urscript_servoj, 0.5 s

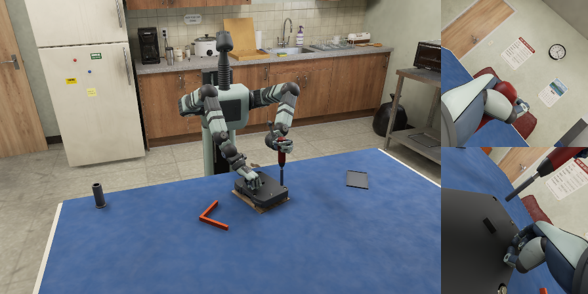R joints 124 -12 1 84 -20 11 -13, 643 -35 820, 21 12 -97, 84 49 24, 0, tips 15 30 91, 16 49 92, 5 37 62, -8 34 55. L joints 118 11 33 85 -20 64 43, 708 40 1055, 67 -69 26, -70 -71 -10, 0, tips 19 -22 102, 17 -28 98, 4 -39 70, -9 -36 66. Torso joints 605. Base. Camera 1744 -461 1615, -87 22 -44, 26 97 -3
servoj([2.1689, -0.2014, 0.0104, 1.4700, -0.3451, 0.1880, -0.2196]) # right
rq_move(254) # right
set_thumb([0.015, 0.030, 0.091]) # right
set_index([0.016, 0.049, 0.092]) # right
set_middle([0.005, 0.037, 0.062]) # right
set_ring([-0.008, 0.034, 0.055]) # right
servoj([2.0518, 0.1953, 0.5762, 1.4901, -0.3548, 1.1169, 0.7544]) # left
rq_move(255) # left
set_thumb([0.019, -0.022, 0.102]) # left
set_index([0.017, -0.028, 0.098]) # left
set_middle([0.004, -0.039, 0.070]) # left
set_ring([-0.009, -0.036, 0.066]) # left
set_torso([0.605])
set_base([0.000, 0.000, 0.0000])

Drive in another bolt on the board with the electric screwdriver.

servoj([2.1648, -0.2019, 0.0111, 1.4703, -0.3444, 0.1931, -0.2204]) # right
rq_move(252) # right
set_thumb([0.015, 0.029, 0.091]) # right
set_index([0.015, 0.049, 0.092]) # right
set_middle([0.005, 0.037, 0.061]) # right
servoj([1.9400, 0.1012, 0.7130, 1.3108, -0.2326, 1.0784, 0.7542]) # left
rq_move(253) # left
set_thumb([0.017, -0.043, 0.096]) # left
set_index([0.022, -0.008, 0.082]) # left
set_middle([0.005, -0.036, 0.061]) # left
set_ring([-0.009, -0.033, 0.055]) # left
